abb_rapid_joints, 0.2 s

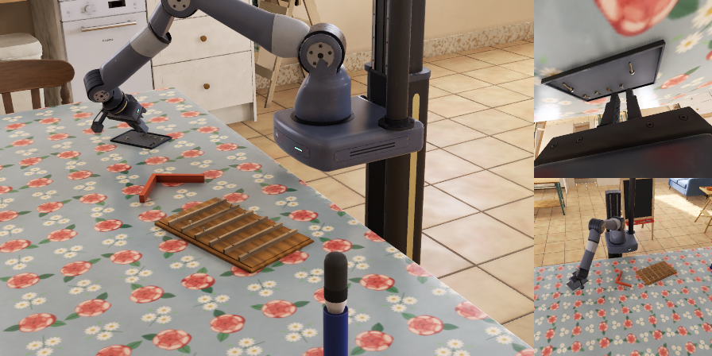R joints 34 73 55 -40 75 -49, 421 -409 30, -56 -37 -74, 56 -83 0, 14. Torso joints 499. Base. Camera 1001 1652 773, -39 -83 -40, -90 44 -3
MoveAbsJ [33.9,73.1,55.3,-39.8,75.0,-48.8], vmax, fine, tool0;
g_MoveTo 14.0;
Set_torso [499.0];
Set_base [0.0,0.0,0.0];

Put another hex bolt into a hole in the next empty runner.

MoveAbsJ [33.9,73.7,55.4,-40.0,73.9,-48.4], vmax, fine, tool0;
